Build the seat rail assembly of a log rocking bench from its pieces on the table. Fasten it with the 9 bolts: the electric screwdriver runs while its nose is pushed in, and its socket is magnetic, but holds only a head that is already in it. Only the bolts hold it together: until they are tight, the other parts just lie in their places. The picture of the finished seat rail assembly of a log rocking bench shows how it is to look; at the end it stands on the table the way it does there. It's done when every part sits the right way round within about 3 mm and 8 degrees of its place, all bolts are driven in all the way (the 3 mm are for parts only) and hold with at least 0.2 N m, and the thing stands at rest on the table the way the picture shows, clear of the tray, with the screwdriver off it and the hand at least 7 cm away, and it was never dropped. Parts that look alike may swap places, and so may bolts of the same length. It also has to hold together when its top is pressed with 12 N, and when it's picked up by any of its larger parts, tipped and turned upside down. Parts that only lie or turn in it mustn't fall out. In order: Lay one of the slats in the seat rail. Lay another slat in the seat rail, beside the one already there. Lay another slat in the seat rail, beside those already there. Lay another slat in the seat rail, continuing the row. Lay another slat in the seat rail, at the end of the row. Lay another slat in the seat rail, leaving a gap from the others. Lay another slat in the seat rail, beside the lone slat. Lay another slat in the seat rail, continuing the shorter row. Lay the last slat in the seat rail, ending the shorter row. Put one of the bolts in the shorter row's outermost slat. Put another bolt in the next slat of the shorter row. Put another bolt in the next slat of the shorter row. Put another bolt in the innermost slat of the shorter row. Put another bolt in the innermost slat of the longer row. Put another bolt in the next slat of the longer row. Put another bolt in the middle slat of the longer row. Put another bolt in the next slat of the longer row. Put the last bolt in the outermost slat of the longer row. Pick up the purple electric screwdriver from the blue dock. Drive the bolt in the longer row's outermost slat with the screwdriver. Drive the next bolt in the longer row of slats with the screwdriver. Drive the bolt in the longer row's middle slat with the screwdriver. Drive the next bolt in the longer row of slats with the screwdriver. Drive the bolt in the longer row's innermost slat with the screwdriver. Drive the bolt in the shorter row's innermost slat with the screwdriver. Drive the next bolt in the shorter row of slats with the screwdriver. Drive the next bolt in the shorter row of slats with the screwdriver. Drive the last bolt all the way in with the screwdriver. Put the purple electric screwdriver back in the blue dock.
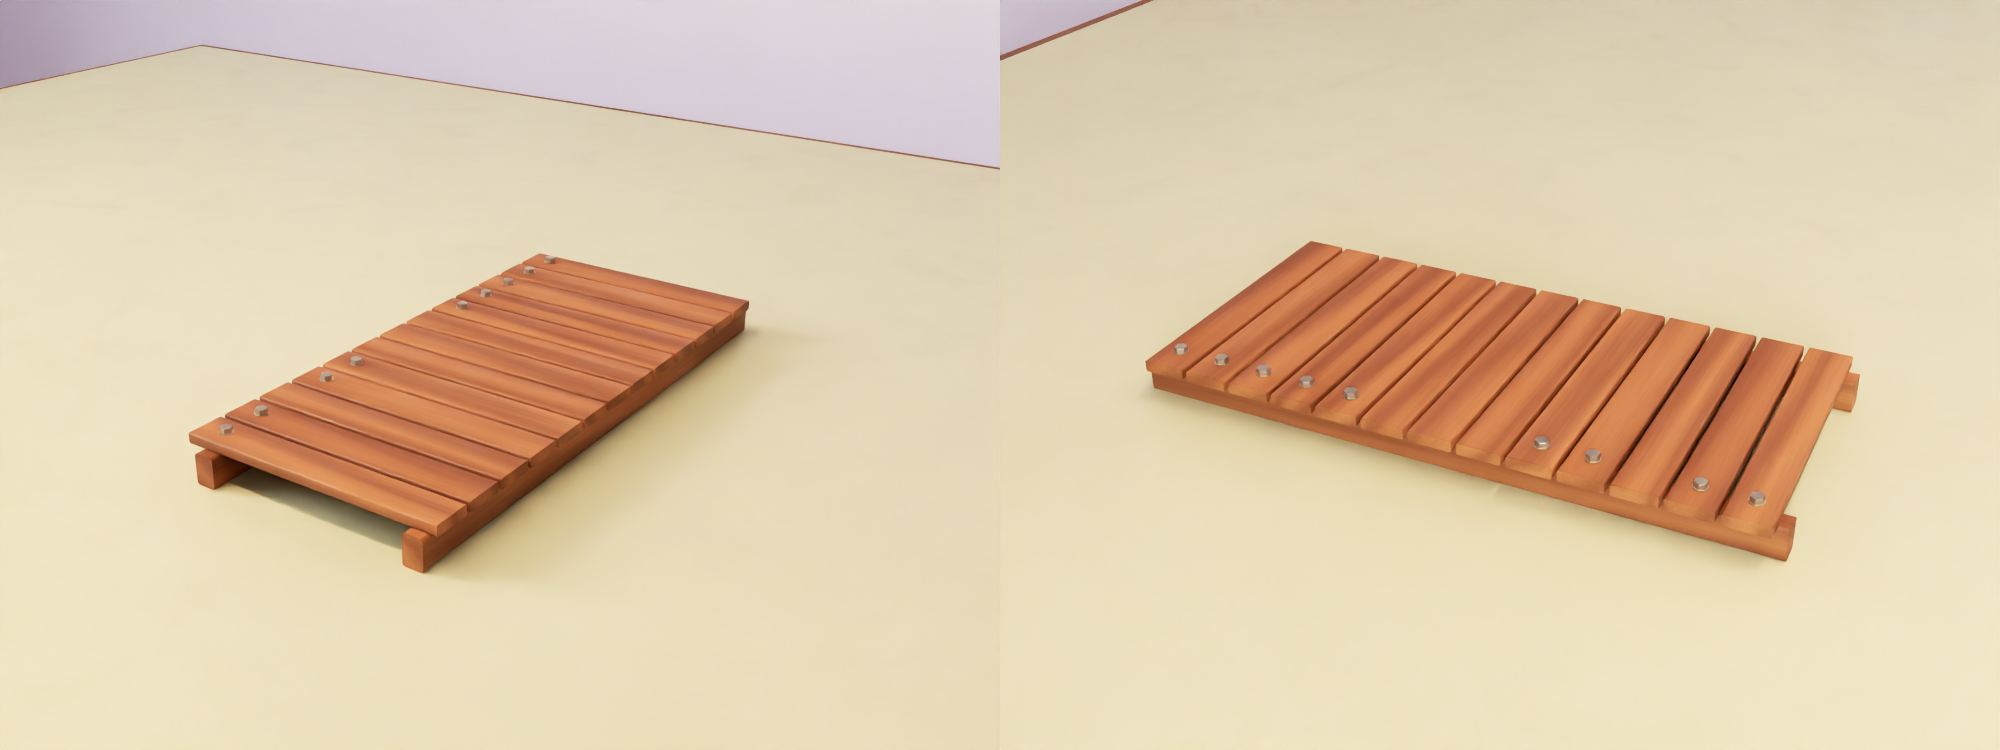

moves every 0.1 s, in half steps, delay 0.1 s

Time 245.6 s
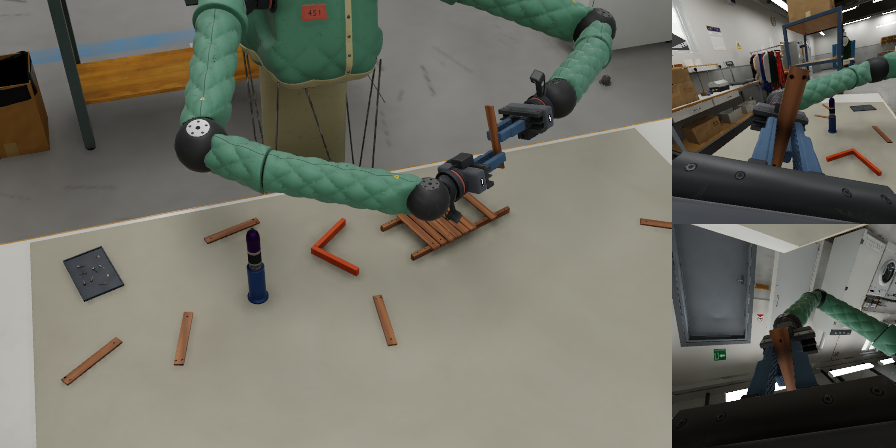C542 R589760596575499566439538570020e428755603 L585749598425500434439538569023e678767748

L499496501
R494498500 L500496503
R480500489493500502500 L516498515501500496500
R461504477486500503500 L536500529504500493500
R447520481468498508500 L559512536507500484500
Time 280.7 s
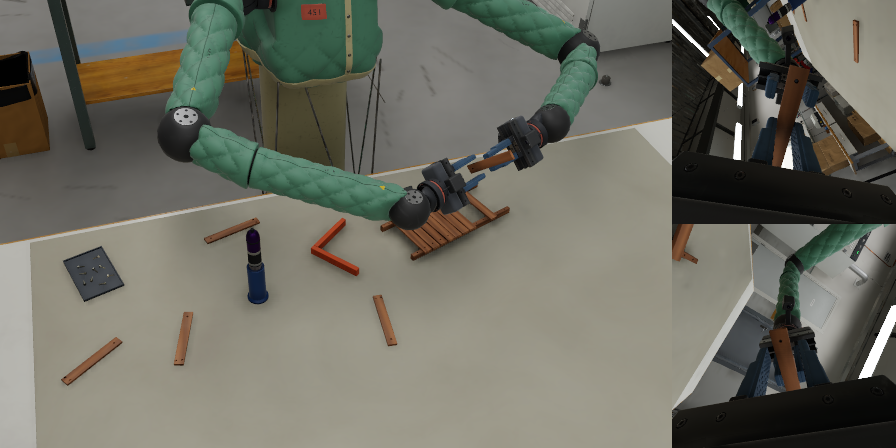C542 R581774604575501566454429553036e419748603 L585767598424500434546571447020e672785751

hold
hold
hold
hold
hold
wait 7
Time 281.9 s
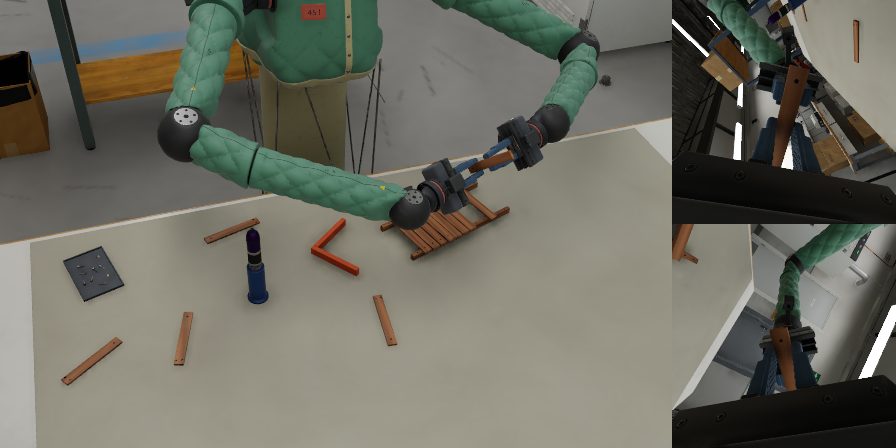C542 R581774604575501566454429553020e420748603 L585767598424500434546571447020e672785751

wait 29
L497496503500500500516
hold
hold
hold
R493498499499500499500 L502498504
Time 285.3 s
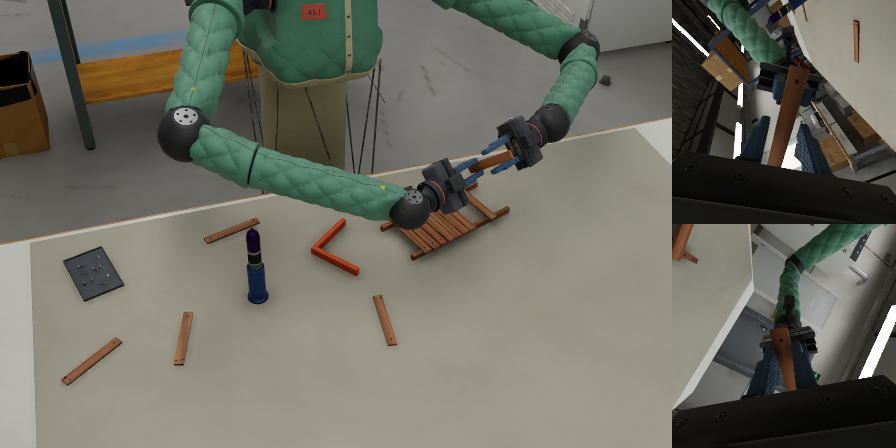C542 R581774604575501566454429553020e420748603 L585767599424500434546571447036e672785751

R478498485490500499500 L518498519
R464500474477500498500 L535498536
R460506476459498494500 L548498548e507496551
R463518484443496493500 L551498551
R464524488436492492500 L550498544
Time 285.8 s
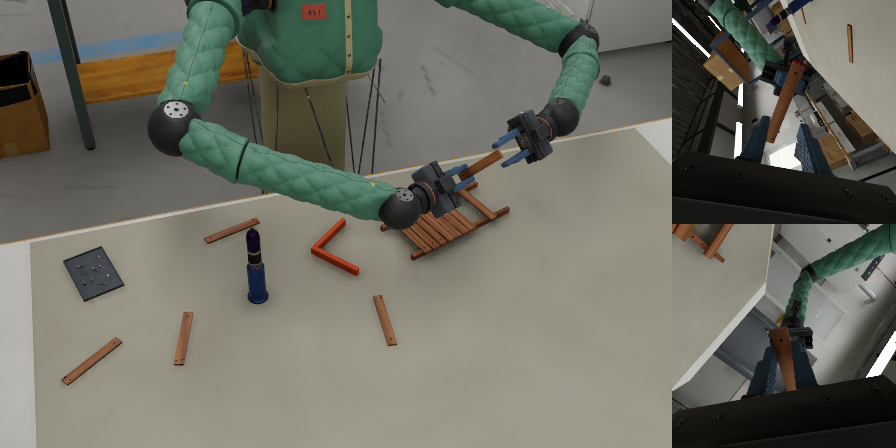C542 R574776599575513565451444567020e415744603 L593767606425500434546571447036e674784759

R466528495436488495500 L534500531
R466532495436486495500 L516498515
R466534498438482496500e499454499
R466534504439478498500 L497496500499500499500
R469532507438474499500
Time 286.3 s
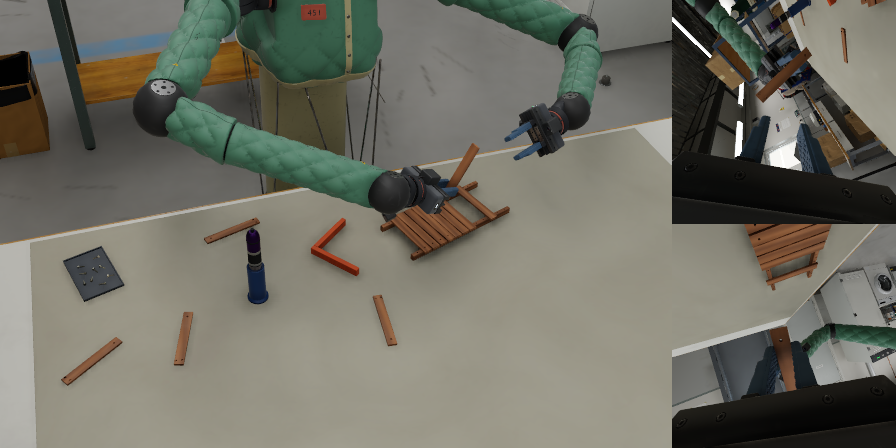C542 R565785598569545557440492579020e409732603 L600767611424500434546571447036e675782768

R469532507439472501500
R472532507443470502500
R470534505445466503500
R472534507448462506500
R470534505449460507500
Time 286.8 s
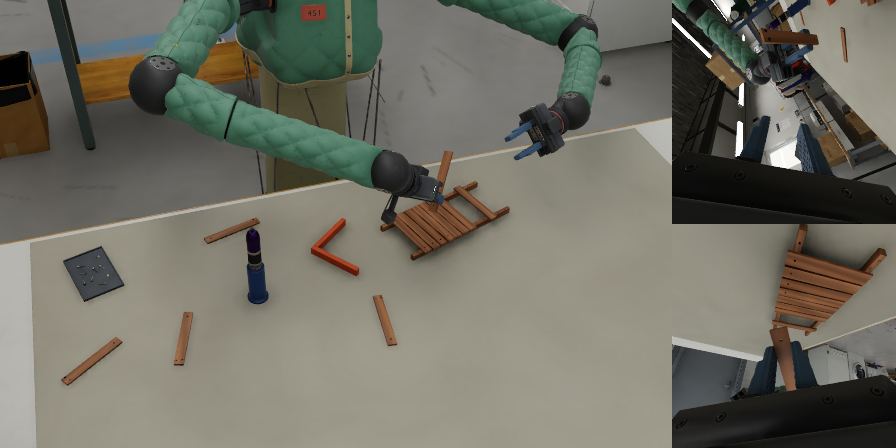C542 R558795599553573542420529552020e409718603 L600767612425500434547571447036e675783768

R470534505451458509500
R470532505454458511500
R473532502455456513500
R477534501458454516500e555462500
R477536501458452518500
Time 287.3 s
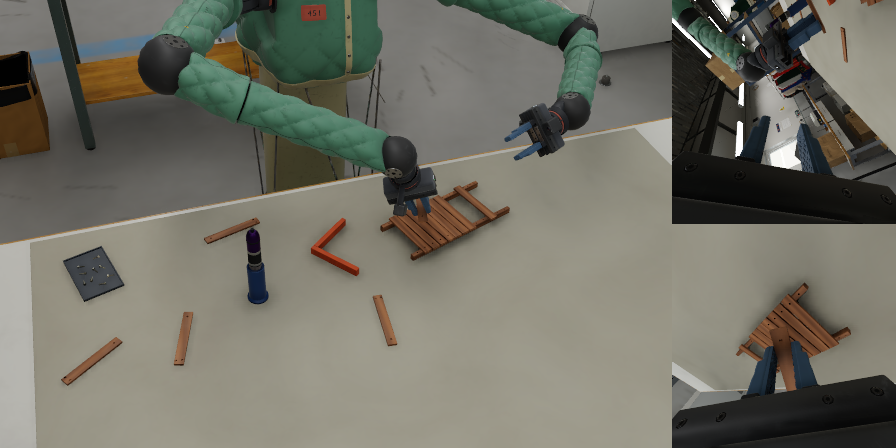C542 R551805600532592523405533502020e416706604 L600767612425500434546571447036e675783768

R480536501461450521500
R482538502465450522500
R484538499470452524500
R487542496474456522500
R491544497485474513500
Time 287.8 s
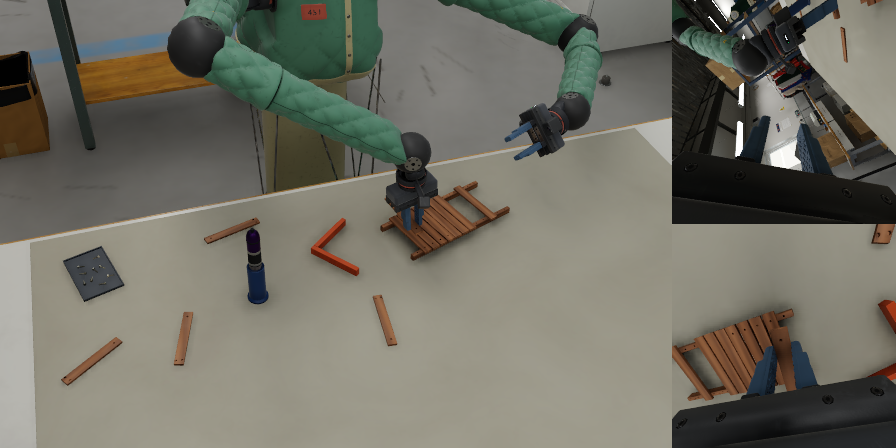C542 R547816599507600500413506451020e431697605 L600767611425500434546571447036e675783768

R494540500
R496522502
R497504500500500500500
hold
hold
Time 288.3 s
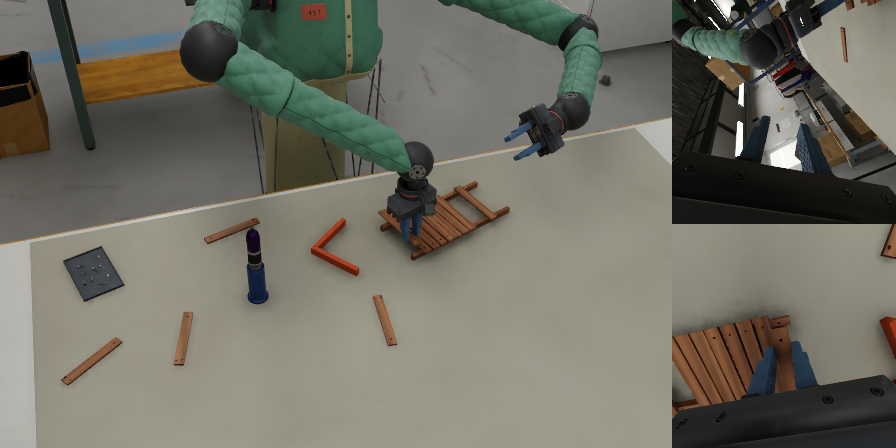C542 R546823599503600496417501445020e437699604 L600767611425500434547571447036e675782768

hold
hold
hold
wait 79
R501502499
R505514489500502500500e524520495
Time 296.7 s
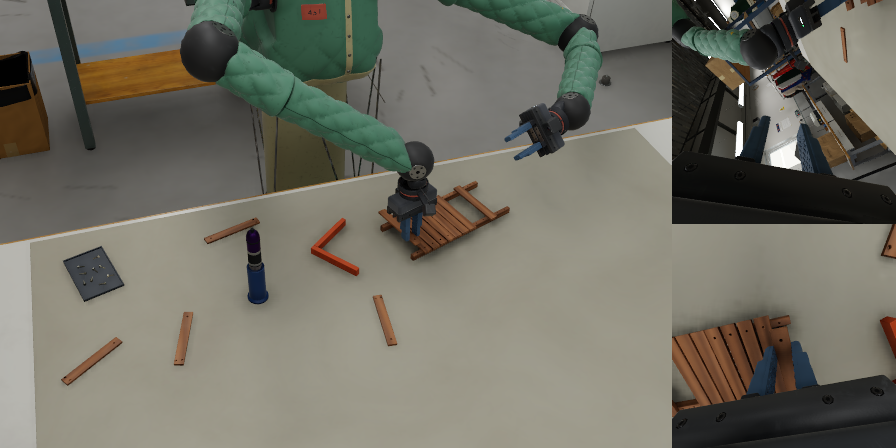C542 R546823599503600497417501445020e437699604 L600767611425500434547571447036e675782768

R508522486
R505518491
R500514497
R497508500
R497504503
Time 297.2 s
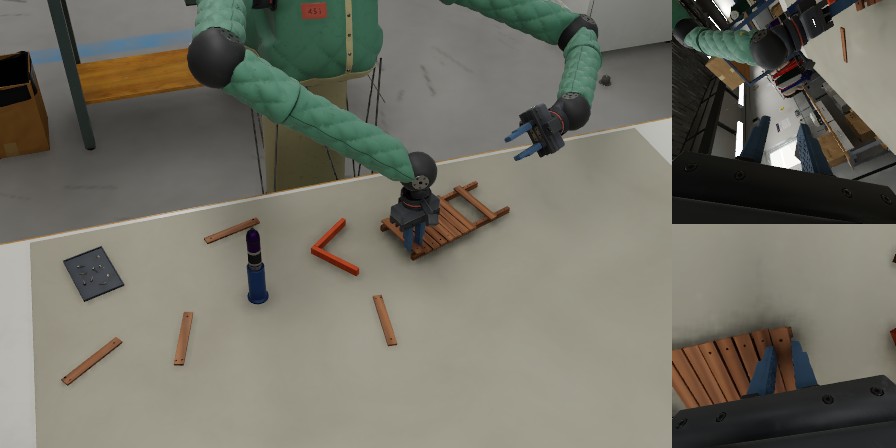C542 R548829596503600497416500446020e440702604 L600768611425500434546571447036e675782768

hold
hold
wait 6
R499498501499500499514
R499498501499500499505
hold
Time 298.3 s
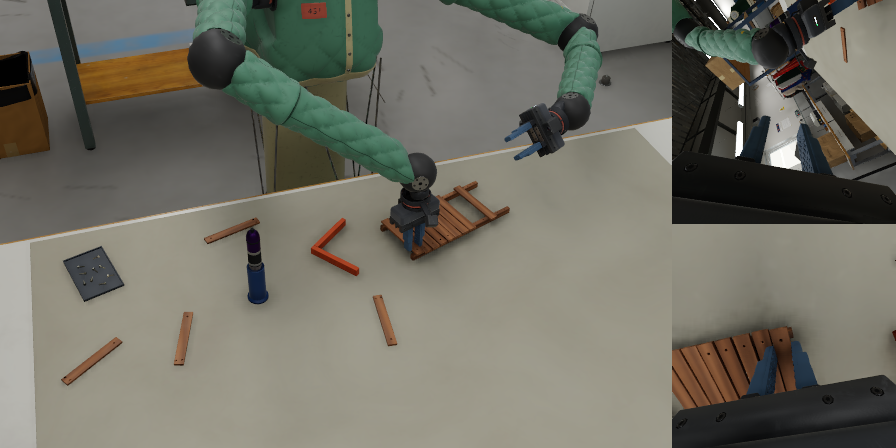C542 R548829596503600496416501445020e440703603 L600767611425500434547571447036e675782768

hold
hold
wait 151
R497492500500500500511
R497472500
R497448497500502500500
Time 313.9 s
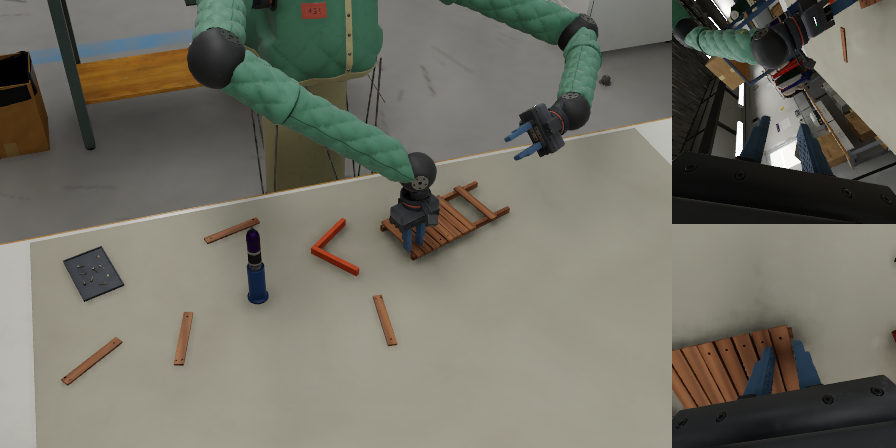C542 R548828596503600496416501445025e440702603 L600767611425500434546571447036e675782768

R495428490501508501500
R491420478501514501500
R480432454503514500500e480480506
R471450432503514500500
R466466413501516501500
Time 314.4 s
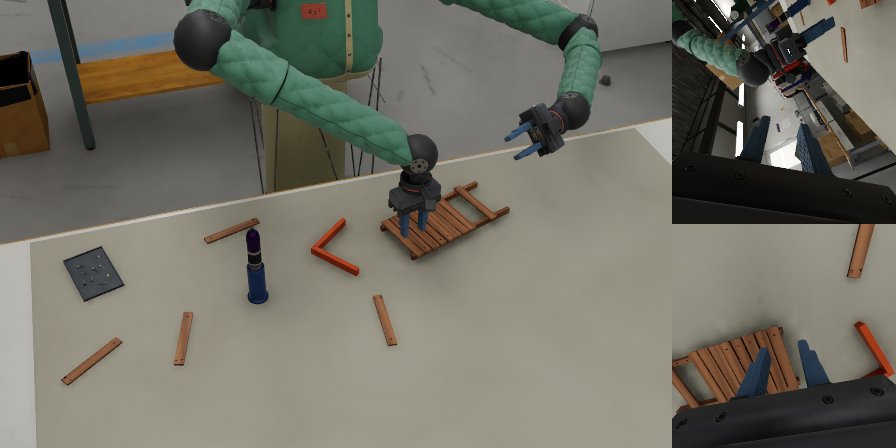C542 R545811589502600497411501453036e434694605 L600767612424500434546571447036e675782768

R464478409501516501500
R463488408501516501500
R461494404500516500500
R463500408500514500500
R462502406501516501500
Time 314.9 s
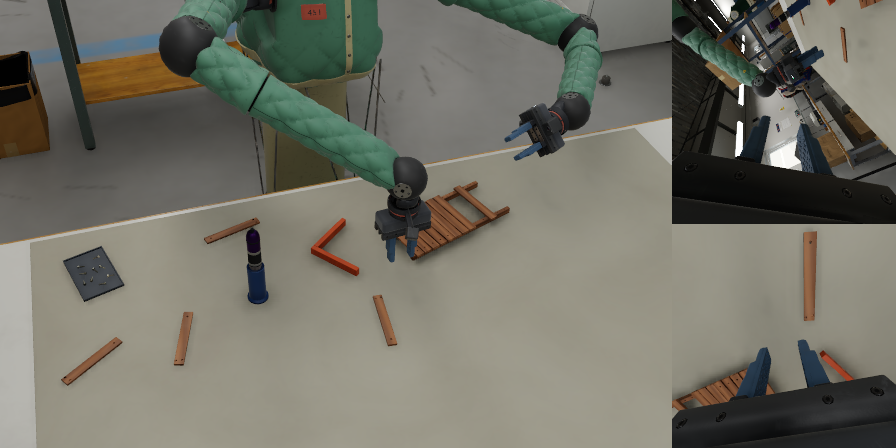C542 R536807563501600499405501467036e427697605 L600767611425500434547571447036e675782768

R463514411501516501500e517540491
R465530421500514500500
R475550441500512500500
R488562469500510500500
R495560487
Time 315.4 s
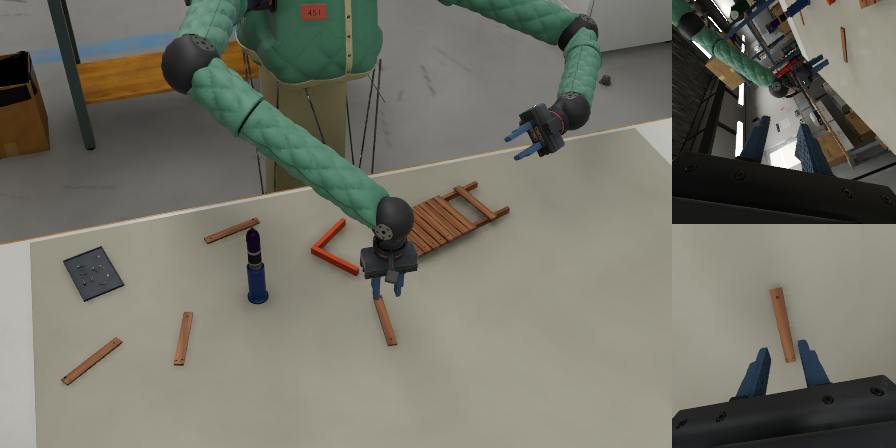C542 R528816543500600501402501480036e427706603 L600767611425500434547571447036e675782768

R499542499
R500520503
hold
hold
hold
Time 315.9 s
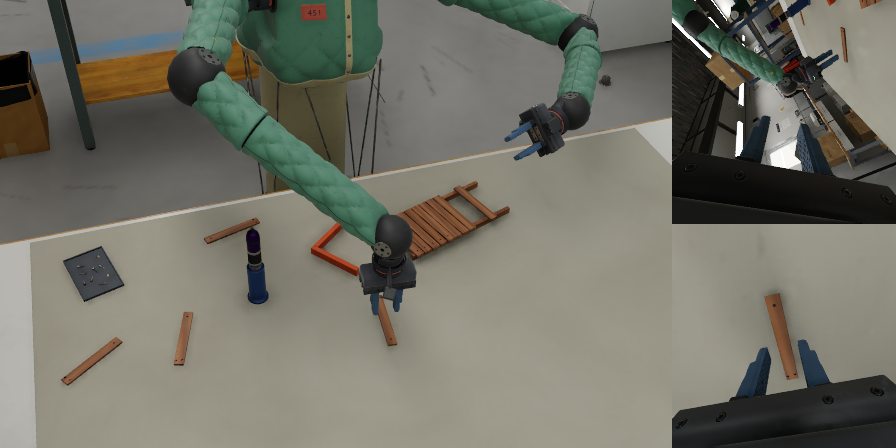C542 R528824542500600500402500481036e430712602 L600767612425500434547571447036e675782769

hold
hold
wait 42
R497512506500502500500
R499530510
R499538510
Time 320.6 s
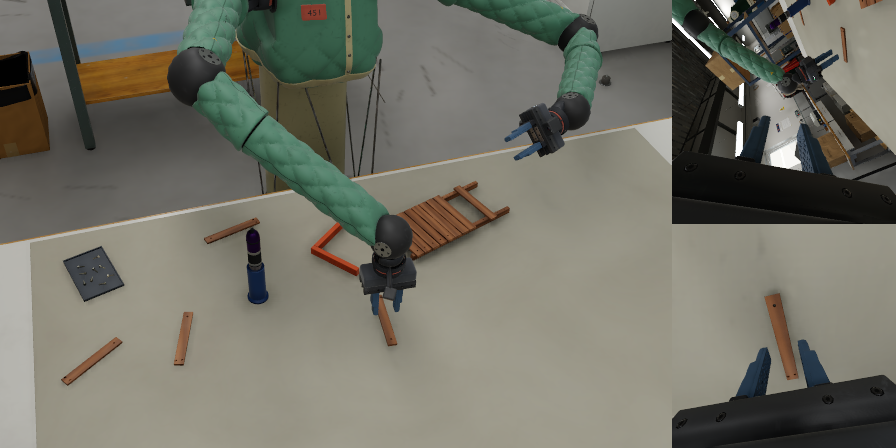C542 R528825542500600500402500482036e430712602 L600767612425500434547571447036e675782768

R497534509
R499526507
R499518504
R499506501499500501500
R497500500
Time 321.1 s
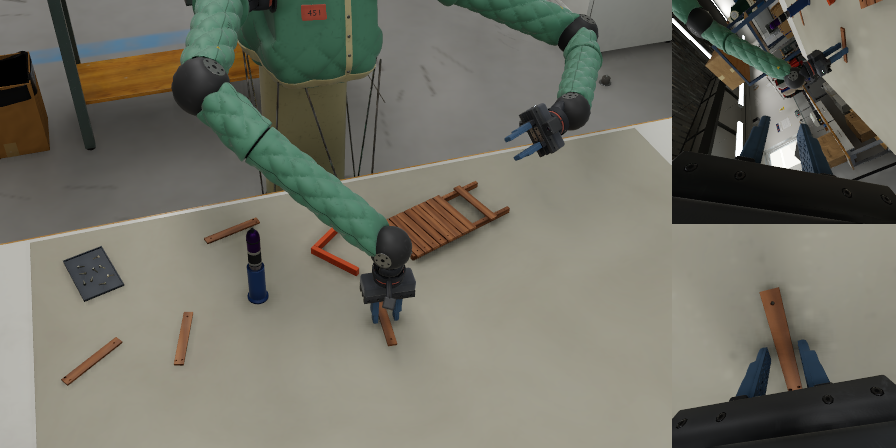C542 R528834544500600500402500482036e431717601 L600767611425500434547571447036e675782768

hold
hold
R497498503500500500479
hold
hold
hold
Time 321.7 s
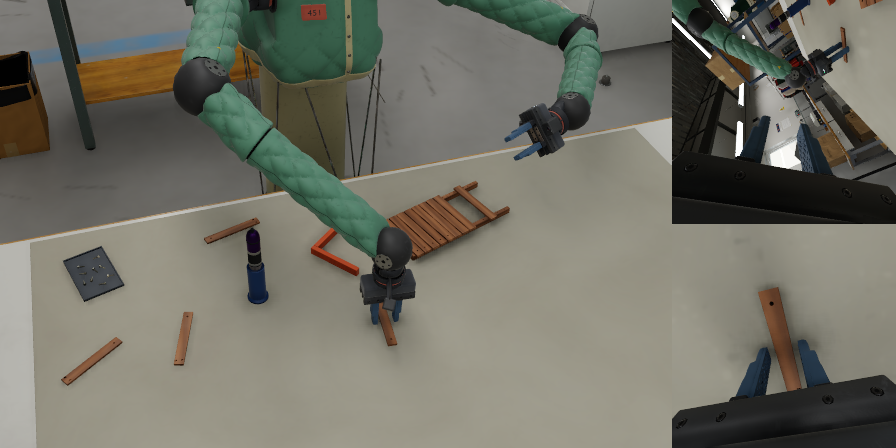C542 R528835544499600500402499482026e432717601 L600767611425500434547571447036e675782768

hold
hold
R497496500
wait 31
R497480503 L487486502
R497456503e507486501 L470468500500500497500
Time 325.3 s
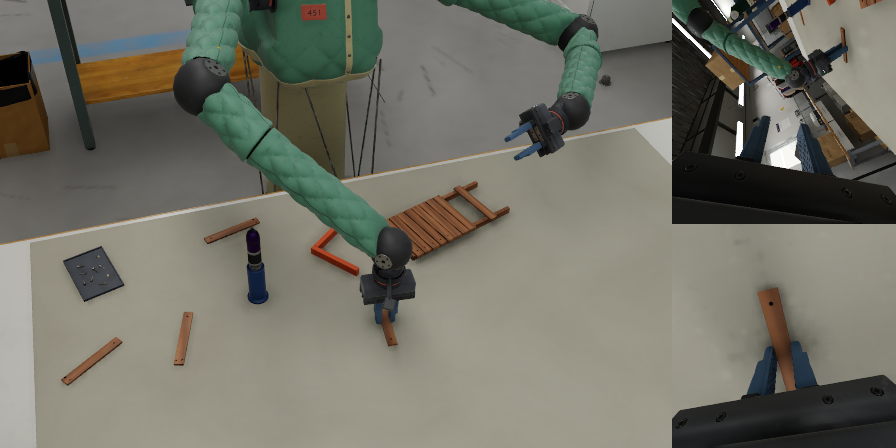C542 R528834544499600500402499482020e432717601 L600767611425500434547571447036e675782768

R499430507508508491500 L452450496500500486500e509472459
R505416513519520480500 L437436491498500473500e508470439
R509410520530530471500 L427428490496502466500e503482426
R515410528537534469500 L428424493496504466500e493494420
R520410535543536469500 L426428491496504466500e480516404
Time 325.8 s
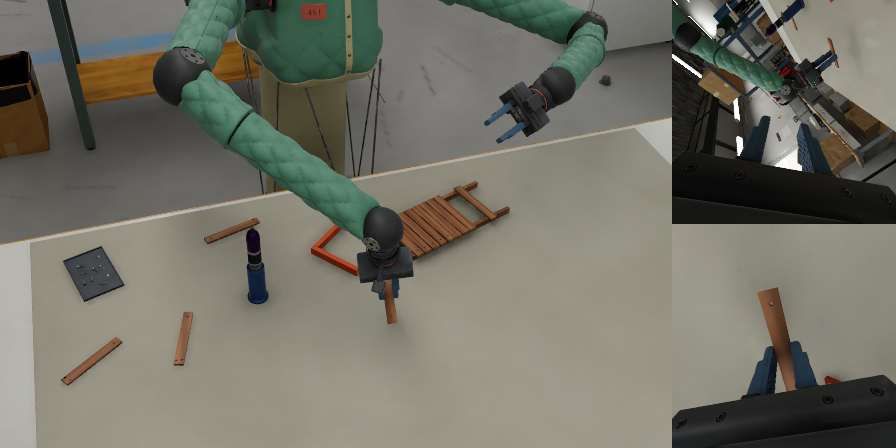C542 R530815547516598514401516499020e422712602 L585753609425514435559559445036e677775758

R522408537546536469500 L422432484495506465500e474514388
R523410543549534471500 L420452474496506466500
R524410547551532474500 L421470467498506470500
R524412547553530476500 L435492467498504479500
R524410547556528478500 L454504470498502490500
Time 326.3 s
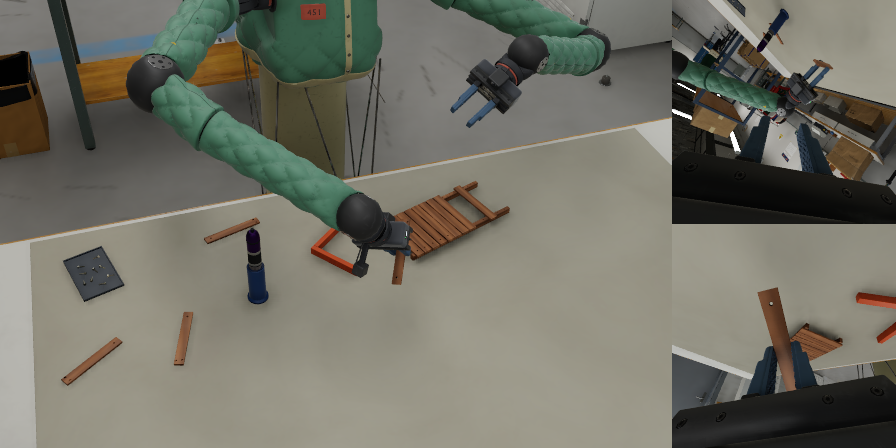C542 R537791557548577542414531540020e408717604 L565740602429533438570538440036e672773732

R524410547557526480500e487538499 L474506484
R526408549560524480500 L489504495e488512478
R521410547562520481500e492544500
R519412547563516482500 Le494514486
R518406545562512484500e499540499
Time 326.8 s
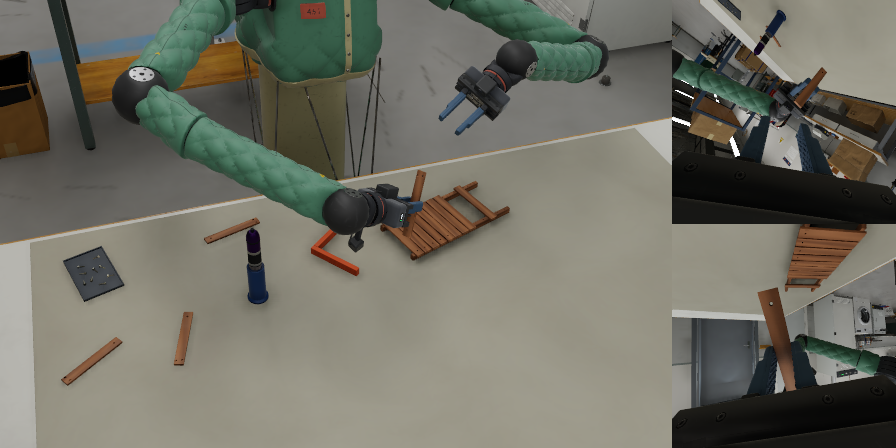C542 R543767570569538561431514571020e400725605 L560742599429534438571536439036e669774724

R516418548563508485500
R521408547565504484500
R524416547563502485500
R530424547563498485500
R536430550560494485500
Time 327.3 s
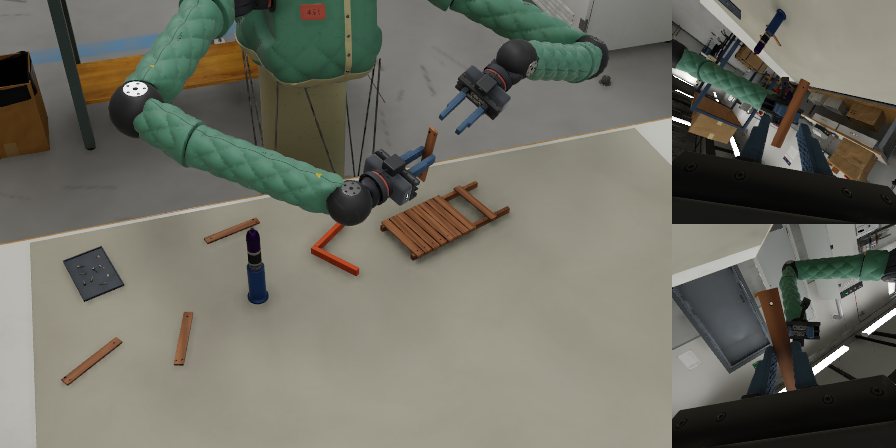C542 R549745581575492566434480573020e396734606 L560742599429534438571536439036e669774724

R535446544549494488500
R532464536532496492500
R519482523518498495500e528522496 L496496502
R506492511 Le494508489
R499496504
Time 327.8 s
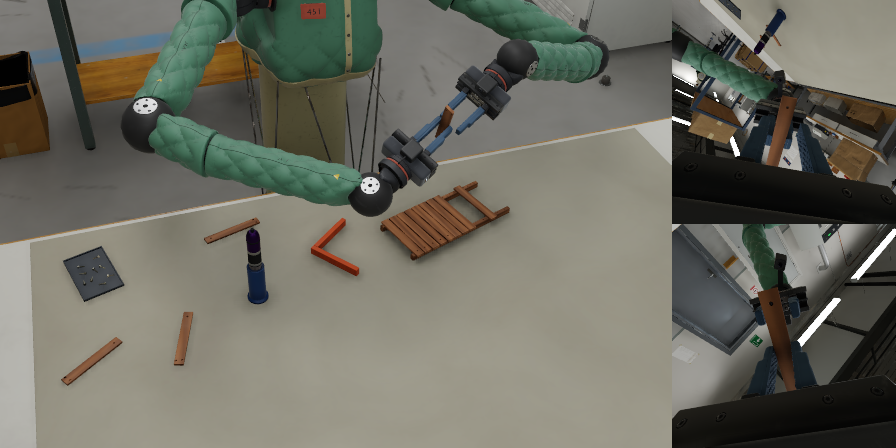C542 R557735590571466562430463561020e401744605 L560742599429534438571536439036e669774724

hold
hold
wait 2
R497498503
hold
hold
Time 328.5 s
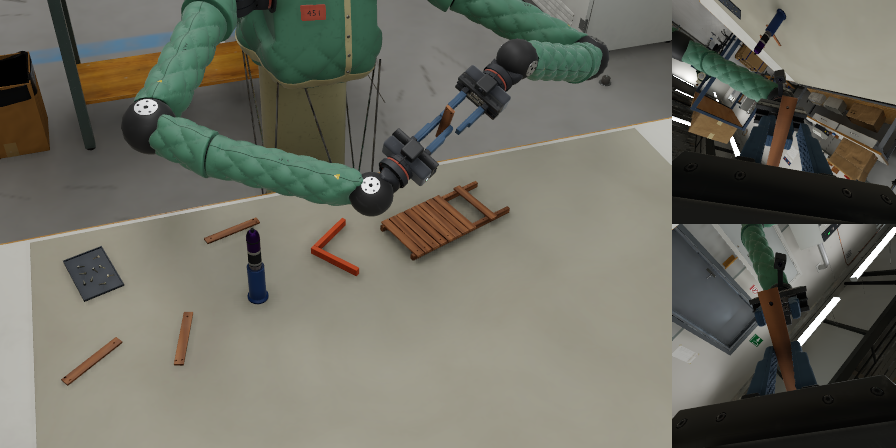C542 R557735590571466562430463561020e401744605 L560742599429534438571536439036e669774724

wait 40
L493500499
L484506491
L478510485
L478508485
L484504491
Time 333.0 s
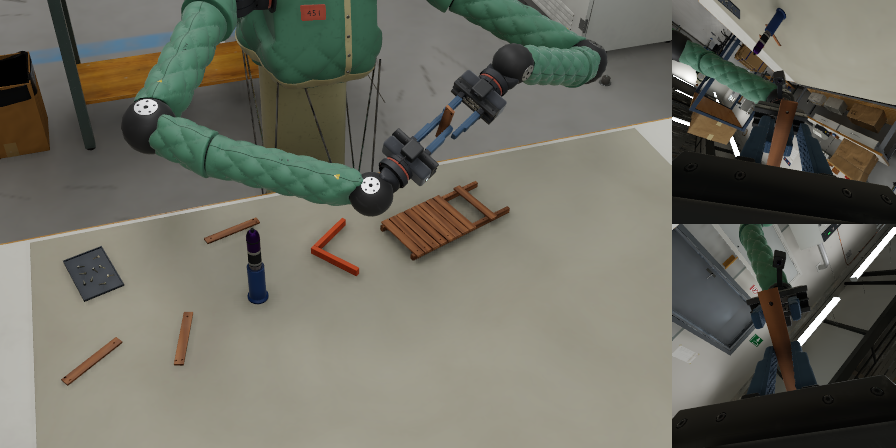C542 R557735590571466562430463561020e401744605 L557744596429534438571536439036e668776721

L491500497
hold
hold
L497498503501500499480
hold
L497496500500500500500
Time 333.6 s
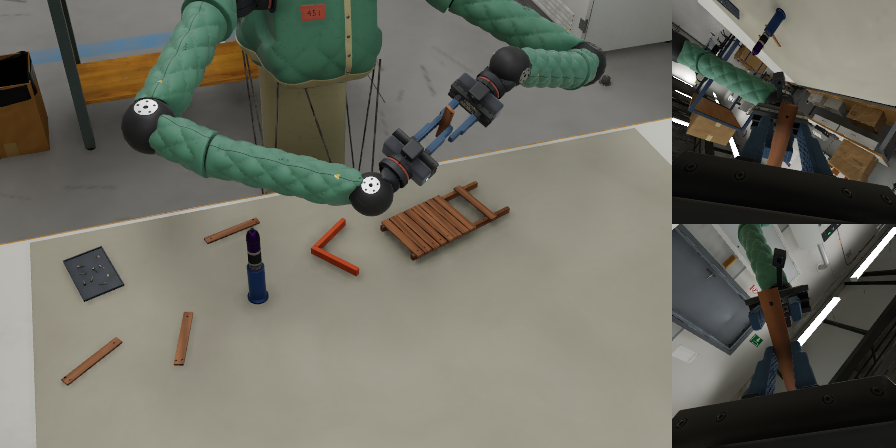C542 R557735590571466562430463561020e401744605 L556745596429535439571536439036e667776719

hold
hold
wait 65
R497498503500500500516
hold
hold
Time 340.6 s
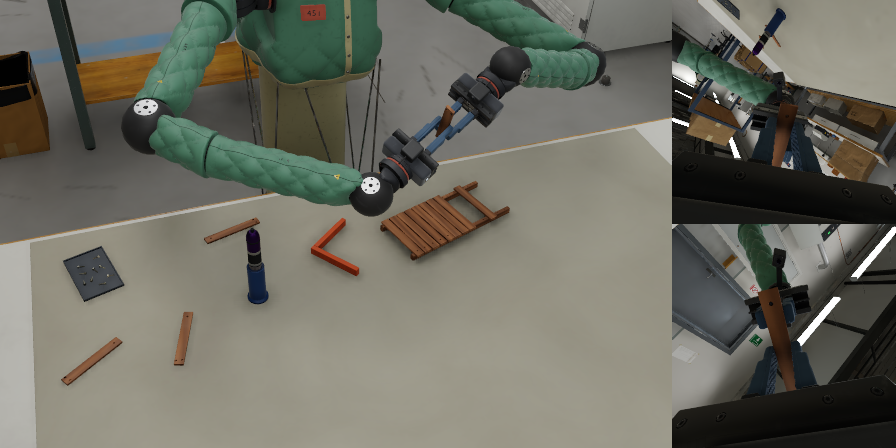C542 R557735590571466561430463561023e401744605 L556745595429535439571537439020e666776719

hold
R494496500 L497498503
R480506489496500502500 L512492517503500494500
R461518477493500504500e490490502 L529488533509500487500
R436532478485500513500 L540502543519502471500
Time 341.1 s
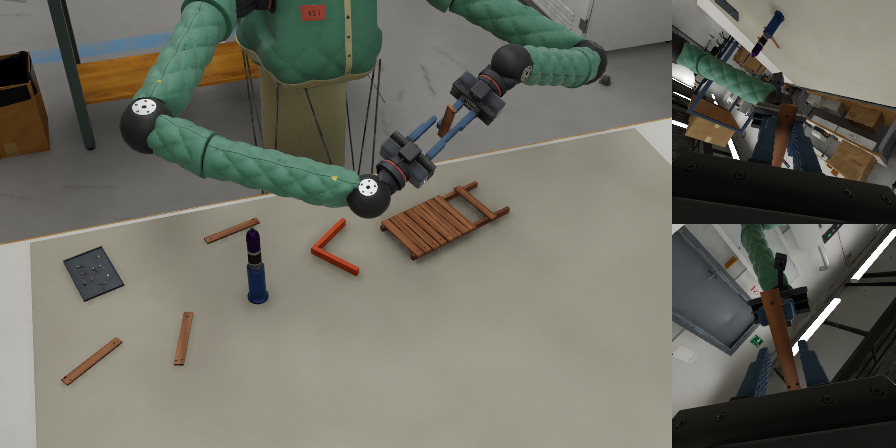C542 R555737588571468562430464561036e400744606 L559744597430538439572536440020e667775720

R415544492474500522500 L541526544527504454500
R404552506470500526500 L538546538528508444500
R402554520468500528500 L531558534525512441500
R403558527467500529500 L529564530521520440500
R405560531466500531500e432444532 L528564529518528440500
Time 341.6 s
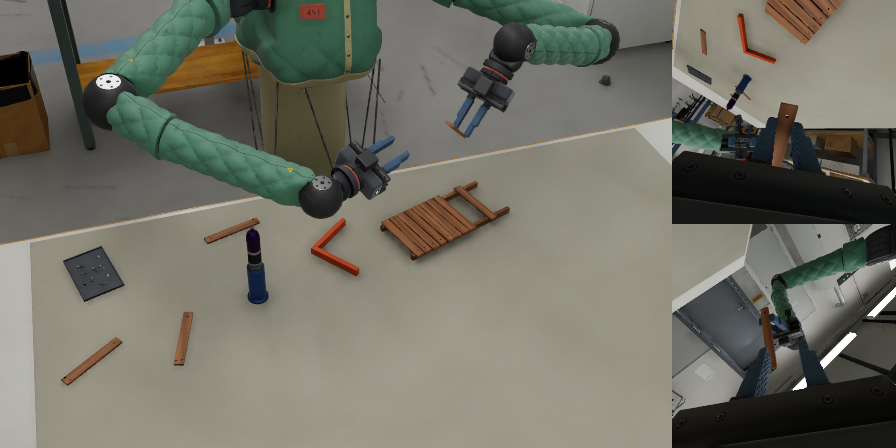C542 R532750589576499566438465570036e382733611 L569755608452575455579514440020e672761721

R406560533466498531500 L522564526517536444500e487476458
R406558530466498531500e442452533 L519566523514542450500
R406552530466498531500 L519560523508548456500
R402560534468498531500 L519568526509552462500
R403556533468496531500 L521562525507554466500
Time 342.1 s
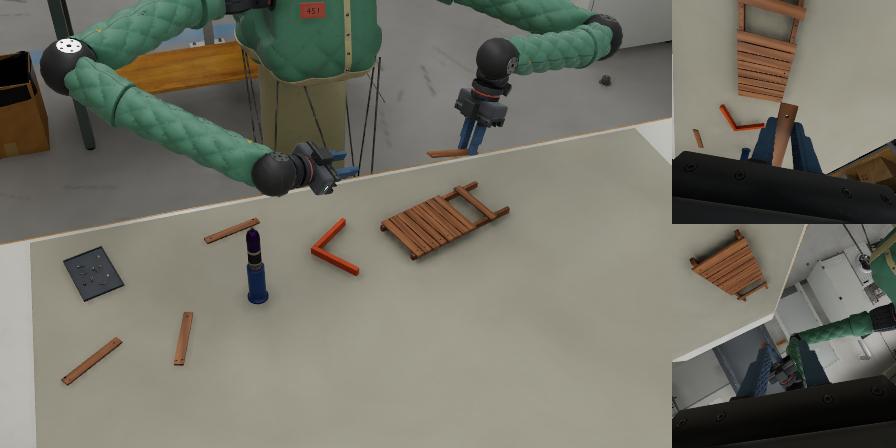C542 R506767597570539560447472580036e361719622 L576773614480595477551490415020e671754714

R405558529468496531500 L521562522506556470500
R403560530467496532500 L519562523506560473500
R405556531468496531500 L516558521506560479500
R402556532467494532500e459476541 L516560521506562481500
R403554527468494531500 L515560519507562484500
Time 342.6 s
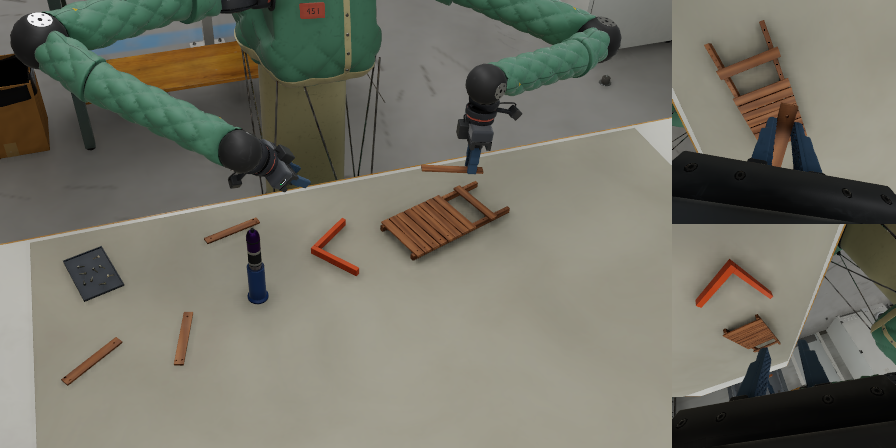C542 R480784605553572545451483585036e344711636 L581790619496599490496489401020e670755714

R405552526470494532500e459508541 L515560516504562487500
R403552527470496532500 L513562515504562490500e500510503
R400554527469496534500e455528545 L512564517504564490500
R402550526470494532500e456538544 L510558512503564491500
R406562527471494533500 L509564511503560494500
